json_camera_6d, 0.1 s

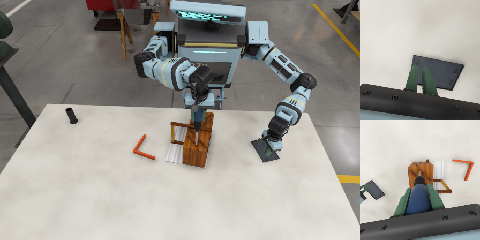R 77 -8 1016, 1 70 72, -100 -3 4, 34. L 452 168 1237, 1 70 72, -23 -70 68, 11. Base. Camera 1823, 0 -70 -71
{"right": {"position": [0.077, -0.008, 1.016], "rotation": [-0.046, 0.715, -0.698, -0.999, -0.029, 0.036], "gripper": 0.034}, "left": {"position": [0.452, 0.168, 1.237], "rotation": [-0.973, 0.168, -0.157, -0.230, -0.696, 0.680], "gripper": 0.011}, "base": [0.000, 0.000, 0.000]}

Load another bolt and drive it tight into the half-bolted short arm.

{"right": {"position": [0.077, -0.009, 1.016], "rotation": [-0.046, 0.714, -0.698, -0.999, -0.029, 0.036], "gripper": 0.001}, "left": {"position": [0.452, 0.167, 1.237], "rotation": [-0.973, 0.168, -0.157, -0.230, -0.696, 0.681], "gripper": 0.011}, "base": [0.000, 0.000, 0.000]}
